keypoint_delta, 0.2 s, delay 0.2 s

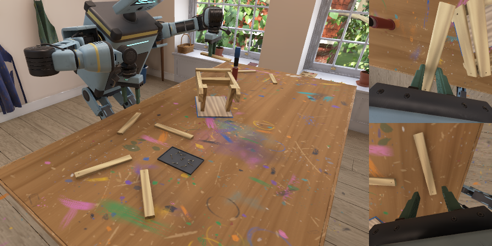R -235 459 992, 0 100 0, -96 0 27, 52. L 167 338 1404, 0 100 10, -59 8 -81, 27. Base. Camera 563, 1 50 86, 100 -2 0

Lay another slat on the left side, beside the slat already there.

R500500500500501500500501500 L486501408524497525479500489
